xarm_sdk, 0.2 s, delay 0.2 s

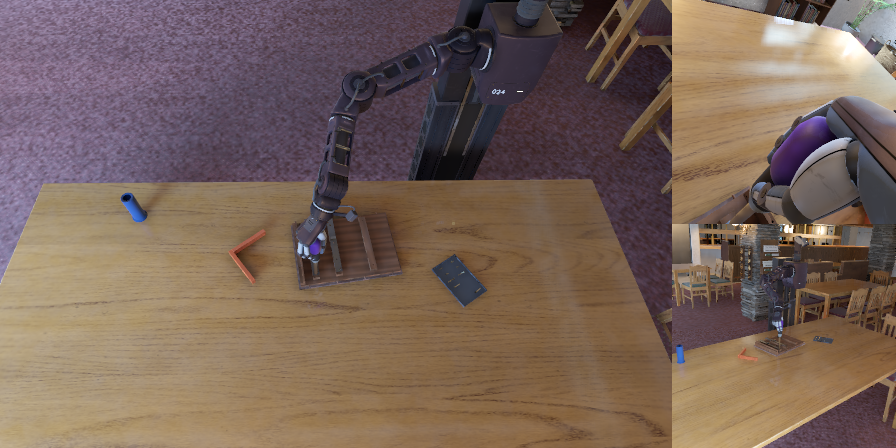R 524 -567 175, 18 12 -98, 59 -80 1, 18, tips 18 24 104, 20 53 104, 5 57 103, -8 36 47, -18 35 43. Base. Camera 1053 -551 1180, -52 4 -85, 4 100 2
arm.set_servo_cartesian([523.9, -566.7, 174.8, 179.6, -12.3, 36.6])
arm.set_gripper_position(189)
arm.move_thumb(17.6, 24.4, 104.0)
arm.move_index(19.9, 53.0, 104.1)
arm.move_middle(4.7, 57.0, 103.3)
arm.move_ring(-8.4, 35.7, 47.1)
arm.move_little(-18.4, 35.5, 42.8)
base.move(0.0, 0.0, 0.0)

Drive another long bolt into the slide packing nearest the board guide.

arm.set_servo_cartesian([522.6, -567.0, 162.1, 180.3, -11.6, 35.9])
arm.set_gripper_position(33)
arm.move_thumb(16.0, 52.6, 92.3)
arm.move_index(17.8, 42.5, 100.3)
arm.move_middle(4.7, 43.8, 99.3)
arm.move_ring(-8.5, 35.1, 47.4)
arm.move_little(-18.1, 35.5, 42.7)
base.move(-0.2, 0.2, 0.0)
